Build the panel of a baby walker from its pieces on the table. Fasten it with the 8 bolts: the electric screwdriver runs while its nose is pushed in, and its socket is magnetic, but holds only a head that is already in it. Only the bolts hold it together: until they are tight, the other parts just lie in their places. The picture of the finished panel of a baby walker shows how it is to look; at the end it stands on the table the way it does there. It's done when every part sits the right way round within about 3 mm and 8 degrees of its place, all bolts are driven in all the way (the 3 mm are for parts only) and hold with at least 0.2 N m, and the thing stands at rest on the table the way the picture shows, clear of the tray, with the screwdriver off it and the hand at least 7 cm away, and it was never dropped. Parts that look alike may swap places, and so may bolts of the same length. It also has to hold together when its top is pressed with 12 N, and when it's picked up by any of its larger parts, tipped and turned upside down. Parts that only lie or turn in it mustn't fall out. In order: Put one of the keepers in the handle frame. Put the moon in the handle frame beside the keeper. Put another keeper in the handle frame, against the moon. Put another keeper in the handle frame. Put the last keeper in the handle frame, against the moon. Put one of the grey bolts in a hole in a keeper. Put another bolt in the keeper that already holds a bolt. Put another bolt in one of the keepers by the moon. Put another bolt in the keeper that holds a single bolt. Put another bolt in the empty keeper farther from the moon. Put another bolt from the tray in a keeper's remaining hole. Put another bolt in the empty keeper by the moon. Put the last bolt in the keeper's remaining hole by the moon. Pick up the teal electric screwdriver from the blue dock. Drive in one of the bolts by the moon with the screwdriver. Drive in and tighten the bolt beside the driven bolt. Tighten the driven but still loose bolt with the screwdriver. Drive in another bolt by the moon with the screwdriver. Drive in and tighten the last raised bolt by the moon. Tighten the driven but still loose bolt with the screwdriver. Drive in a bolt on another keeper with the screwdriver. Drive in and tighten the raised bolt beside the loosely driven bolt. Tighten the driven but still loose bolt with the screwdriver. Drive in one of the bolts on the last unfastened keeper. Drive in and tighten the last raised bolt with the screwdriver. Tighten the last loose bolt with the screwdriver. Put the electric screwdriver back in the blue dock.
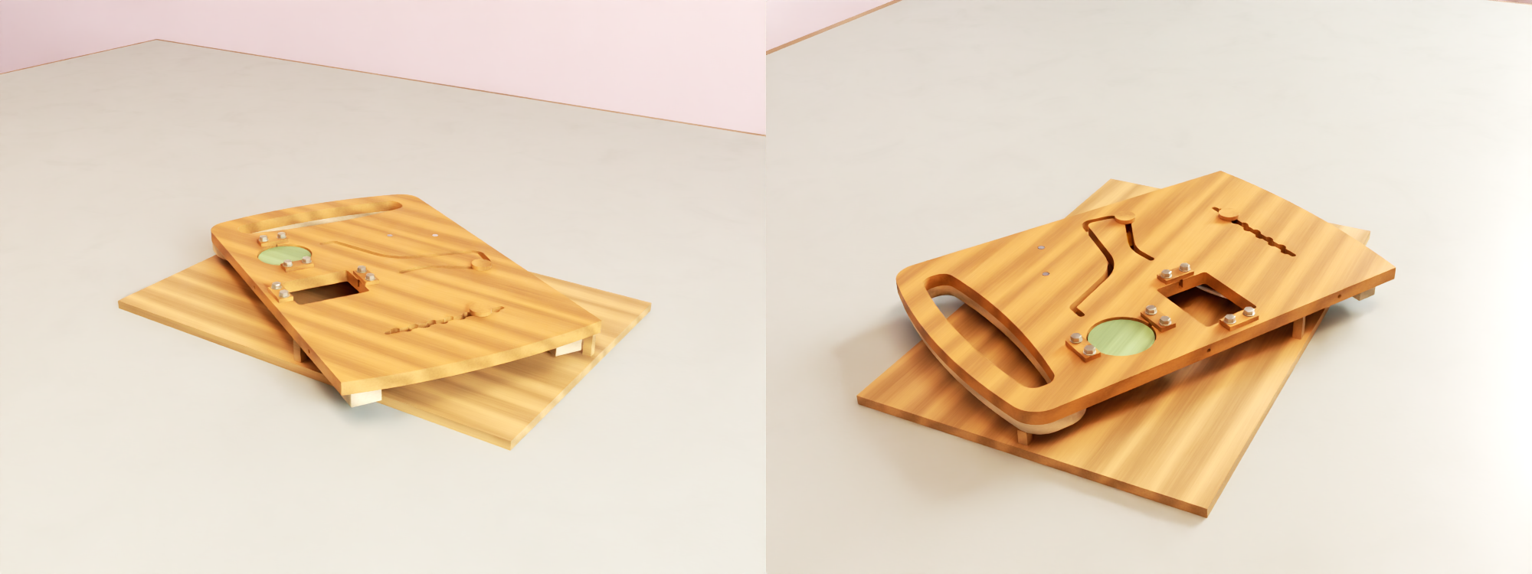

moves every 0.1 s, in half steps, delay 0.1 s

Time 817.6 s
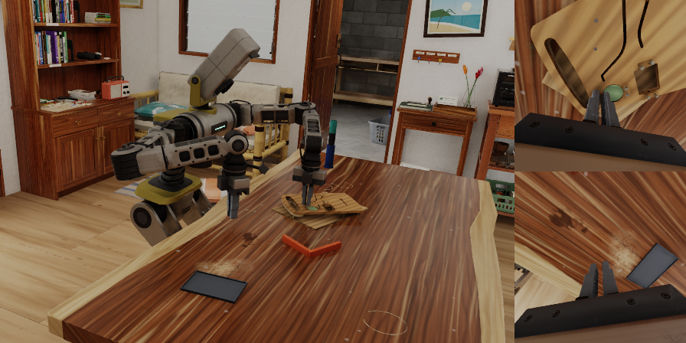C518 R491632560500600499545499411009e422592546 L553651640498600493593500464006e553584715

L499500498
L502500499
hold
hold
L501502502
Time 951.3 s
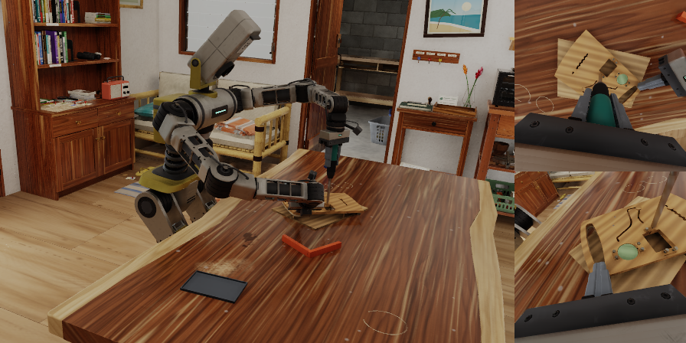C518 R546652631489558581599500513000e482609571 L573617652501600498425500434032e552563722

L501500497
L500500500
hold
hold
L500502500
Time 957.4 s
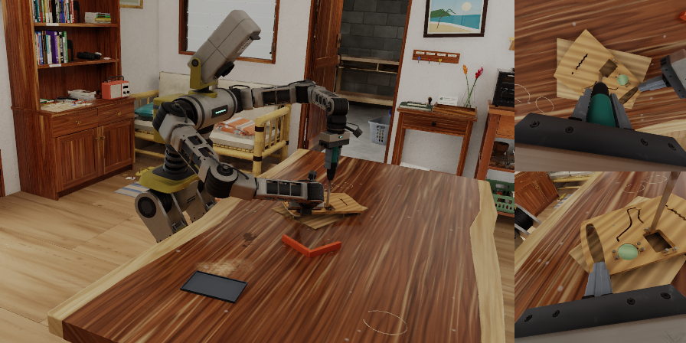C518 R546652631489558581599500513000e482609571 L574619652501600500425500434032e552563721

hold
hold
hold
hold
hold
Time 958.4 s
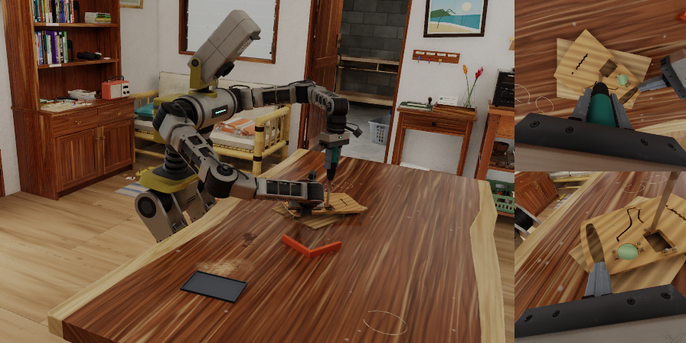C518 R546652631489558581599500513000e482609571 L574619652501600500425500434032e552563721

hold
hold
hold
hold
hold
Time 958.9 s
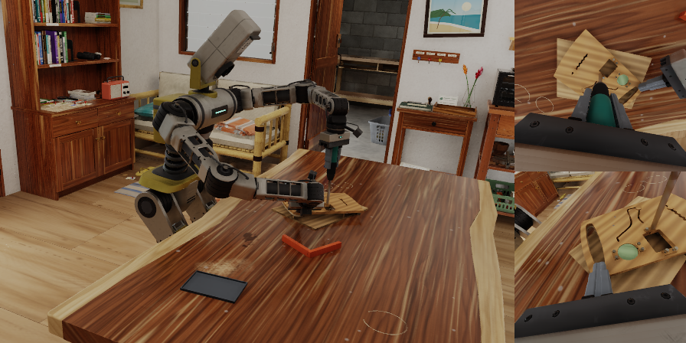C518 R546652631489558581599500513000e482609571 L574619652501600500425500434032e552563721

hold
hold
hold
hold
hold
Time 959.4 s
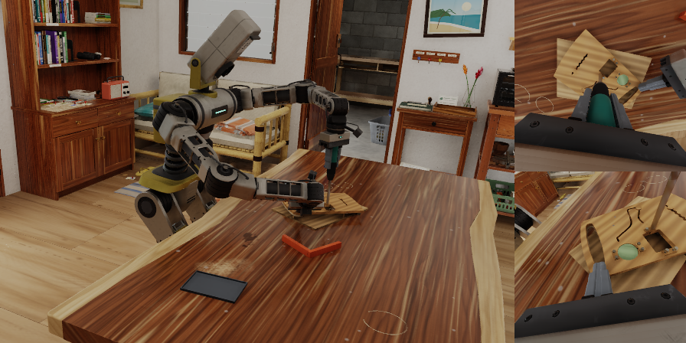C518 R546652631489558581599500513000e482609571 L574619652501600500425500434032e552563721

hold
hold
hold
hold
hold
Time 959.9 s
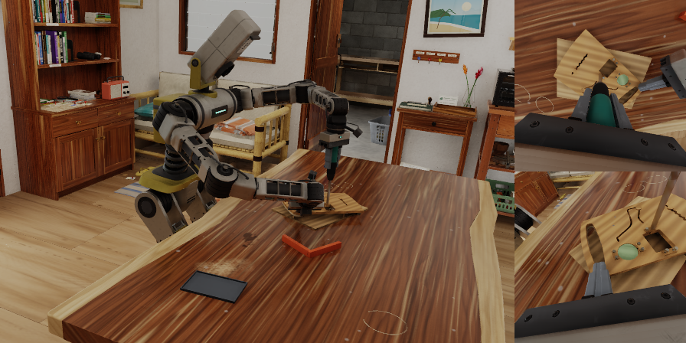C518 R546652631489558581599500513000e482609571 L574619652501600500425500434032e552563721

hold
hold
hold
hold
hold
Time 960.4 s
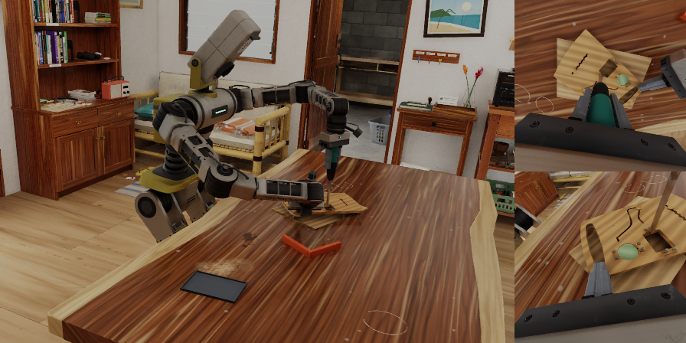C518 R546652631489558581599500513000e482609571 L574619652501600500425500434032e552563721

hold
hold
hold
hold
hold
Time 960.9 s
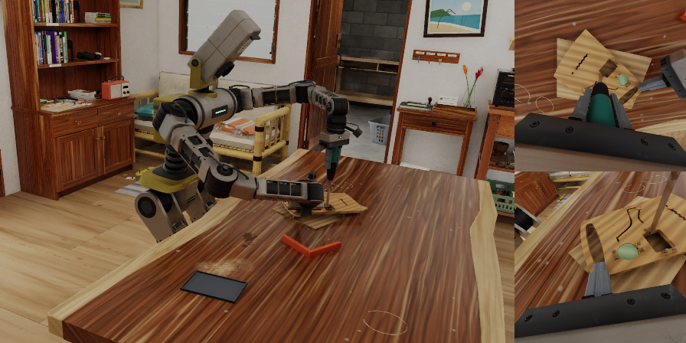C518 R546652631489558581599500513000e482609571 L574619652501600500425500434032e552563721

hold
hold
L500506500
L500498500
L502492499
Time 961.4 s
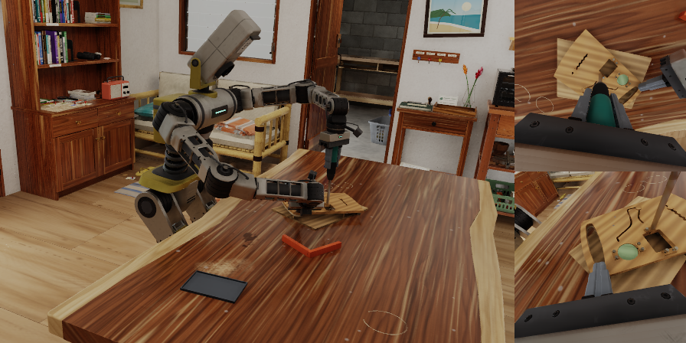C518 R546652631489558581599500513000e482609571 L574618652501600500425500434032e552563721

L502490499
L499488498
L497482497
L492484497
L485494496
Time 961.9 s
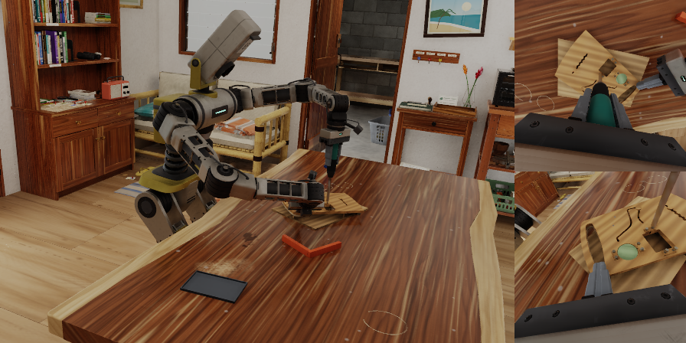C518 R546652631489558581599500513000e482609571 L573615651501600499425500434032e552562721

L483500496
L489504496
L495506498
L498510501
L501510502
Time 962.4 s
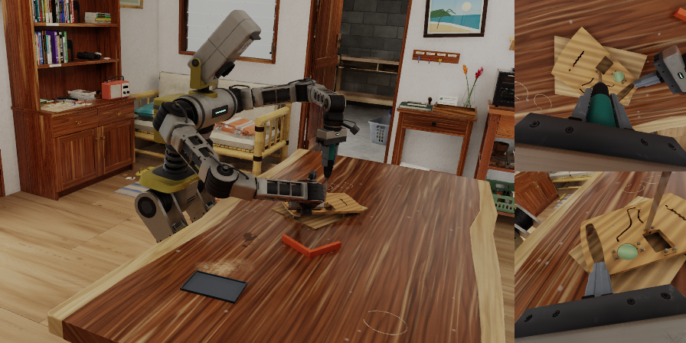C518 R546652631489558581599500513000e482609571 L570616651501600499425500434032e552562721

L500508500
hold
L500508500
hold
L501508502
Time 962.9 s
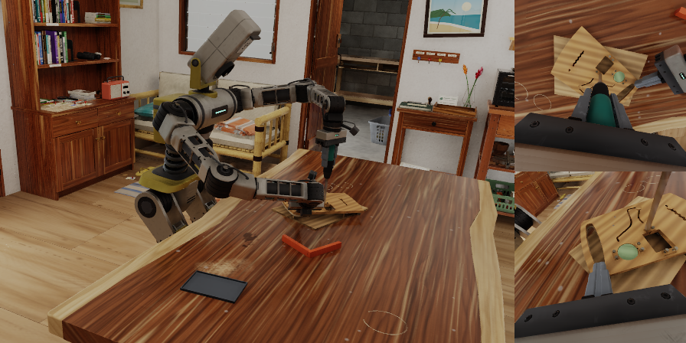C518 R546652631489558581599500513000e482609571 L570617651501600500425500434032e552562721

hold
L501508502
L501510502
hold
hold
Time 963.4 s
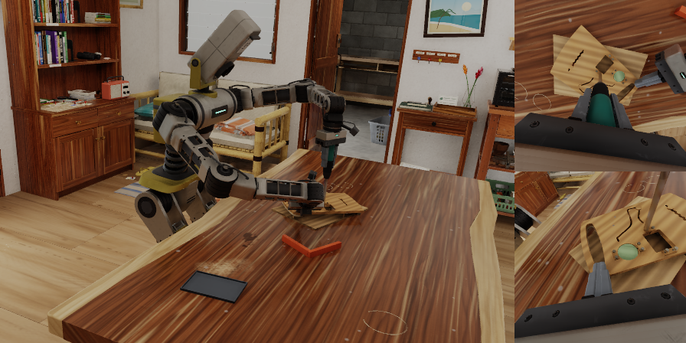C518 R546652631489558581599500513000e482609571 L570617651500600500425500434032e552563721

hold
hold
hold
hold
hold
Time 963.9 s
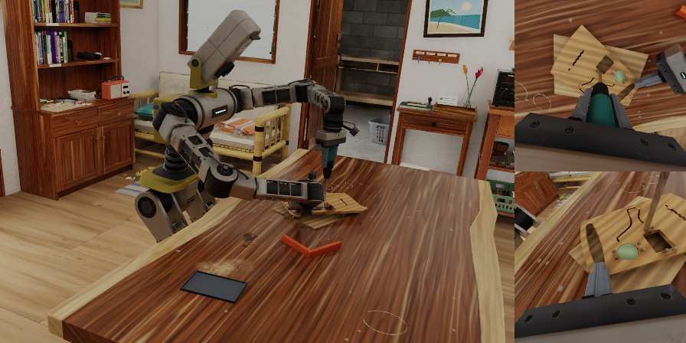C518 R546652631489558581599500513000e482609571 L570617651501600500425500434032e552563721

hold
hold
hold
hold
hold
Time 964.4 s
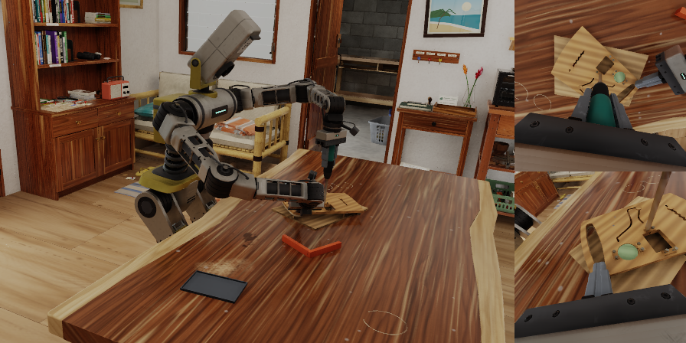C518 R546652631489558581599500513000e482609571 L570617651501600499425500434032e552563721

hold
hold
hold
L500512500
L502514499
